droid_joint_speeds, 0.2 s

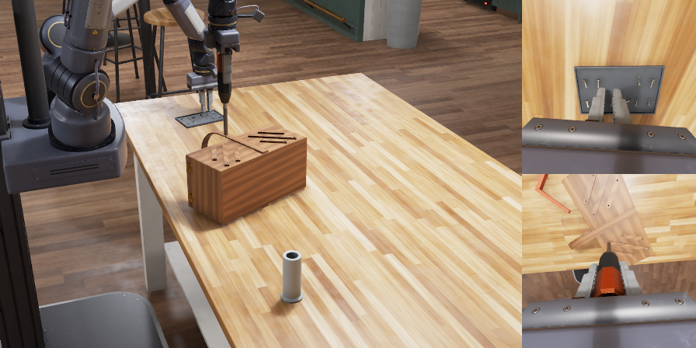R joints -27 15 -18 104 -17 66 17, 413 -194 1100, 0 0 -100, 0 -100 0, 32. L joints 2 61 -35 82 19 36 61, 514 369 804, 1 1 -100, -100 -8 -1, 11. Torso joints 580. Base. Camera -83 -1859 1673, 30 85 -44, 94 -34 -1

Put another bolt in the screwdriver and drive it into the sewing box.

[-0.01, -0.02, 0.00, 0.08, -0.01, -0.06, 0.03, 0.99, 0.02, 0.12, -0.02, -0.26, 0.03, 0.14, 0.13, 0.90, 0.000, 0.000, 0.000, 0.00]
